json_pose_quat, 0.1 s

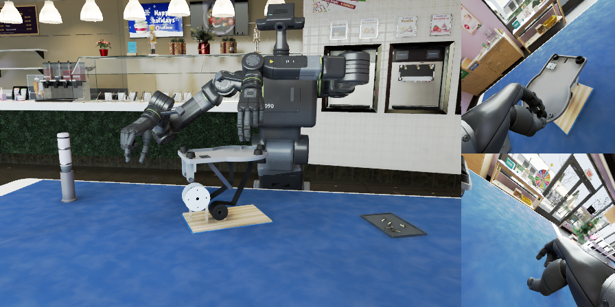R 489 -432 143, 24 -9 -97, 90 -35 25, 26, tips 15 18 125, 15 76 126, 7 44 74, -10 40 66, -21 39 59. L 505 -81 224, 0 0 -100, -100 -6 0, 13, tips 14 -31 125, 24 -59 126, 6 -60 125, -10 -42 57, -22 -41 52. Base. Camera 1548 63 381, -97 -17 -20, -18 98 -1
{"right": {"position": [0.489, -0.432, 0.143], "rotation": [0.104, 0.819, 0.559, 0.073], "gripper": 0.026, "thumb": [0.015, 0.018, 0.125], "index": [0.015, 0.076, 0.126], "middle": [0.007, 0.044, 0.074], "ring": [-0.010, 0.040, 0.066], "little": [-0.021, 0.039, 0.059]}, "left": {"position": [0.505, -0.081, 0.224], "rotation": [0.000, 0.726, -0.687, 0.002], "gripper": 0.013, "thumb": [0.014, -0.031, 0.125], "index": [0.024, -0.059, 0.126], "middle": [0.006, -0.060, 0.125], "ring": [-0.010, -0.042, 0.057], "little": [-0.022, -0.041, 0.052]}, "base": [0.000, 0.000, 0.000]}

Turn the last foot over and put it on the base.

{"right": {"position": [0.489, -0.432, 0.142], "middle": [0.007, 0.044, 0.073]}, "left": {"position": [0.505, -0.091, 0.217], "gripper": 0.000, "thumb": [0.016, -0.041, 0.123], "index": [0.023, -0.053, 0.125], "middle": [0.006, -0.058, 0.124], "little": [-0.021, -0.041, 0.052]}}
